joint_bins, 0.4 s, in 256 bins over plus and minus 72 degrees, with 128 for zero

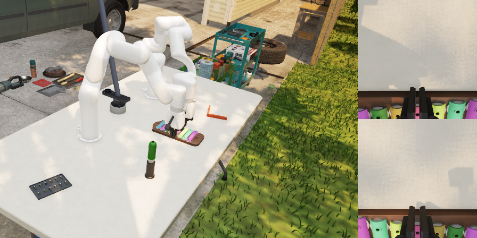R joints 33 15 2 132 -2 33 124, 431 -70 43, 0 -1 -100, -100 -4 0, 7. L joints 45 15 -9 133 4 32 125, 425 71 41, 0 0 -100, 100 4 0, 5. Camera 1058 -1475 1010, -35 80 -49, 88 46 12

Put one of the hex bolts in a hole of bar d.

127 123 128 129 129 131 125 45 128 123 127 129 126 132 128 46
